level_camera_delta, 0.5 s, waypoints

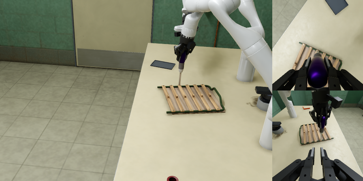R 326 635 1847, -10 56 -83, -99 0 12, 15. L 274 684 1647, -10 98 18, 86 0 51, 36. Camera 884, 1 48 88, 100 -3 0

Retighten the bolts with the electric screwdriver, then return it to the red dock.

R500500500500500500500 L500507499500501500464
